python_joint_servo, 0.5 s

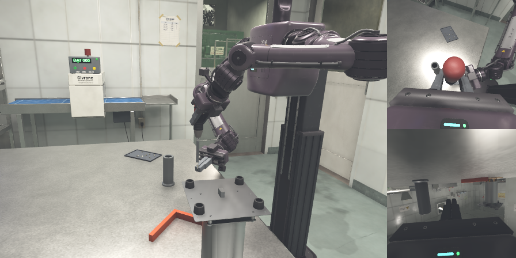R joints 45 11 -125 85 60 -32 -130, 419 144 68, 76 61 -21, -62 78 0, 2. L joints 59 78 -64 126 -52 9 67, 431 150 247, 23 -63 -75, -94 -34 0, 34. Torso joints 758. Base. Camera 687 989 447, -27 -93 -25, -96 27 3
right.servo_j([0.793, 0.194, -2.187, 1.480, 1.049, -0.555, -2.263])
right.gripper.move(0.002)
left.servo_j([1.032, 1.353, -1.119, 2.204, -0.904, 0.156, 1.175])
left.gripper.move(0.034)
torso.move(0.758)
base.move(0.000, 0.000, 0.000)

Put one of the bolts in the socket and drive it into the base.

right.servo_j([0.798, 0.199, -2.183, 1.490, 1.047, -0.553, -2.259])
right.gripper.move(0.000)
left.servo_j([1.032, 1.357, -1.118, 2.206, -0.902, 0.158, 1.175])
left.gripper.move(0.000)
